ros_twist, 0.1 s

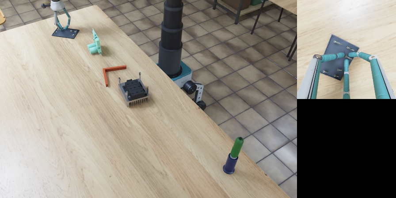R 616 -345 15, -1 0 -100, -76 -65 1, 16, tips 0 -14 199, 12 7 199, -12 7 200. Base. Camera 1099 1376 1141, -39 -58 -72, -84 54 1

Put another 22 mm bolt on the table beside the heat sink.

twist: {linear: {x: 0.000, y: 0.000, z: 0.000}, angular: {x: 0.00, y: 0.00, z: 0.00}}
gripper: {position: 0.016}
thumb: {thumb_x: 0.000, thumb_y: 0.000, thumb_z: 0.000}
index: {index_x: 0.000, index_y: 0.000, index_z: 0.000}
middle: {middle_x: 0.000, middle_y: 0.000, middle_z: 0.000}
cmd_vel: {linear: {x: 0.000, y: 0.000}, angular: {z: 0.00}}
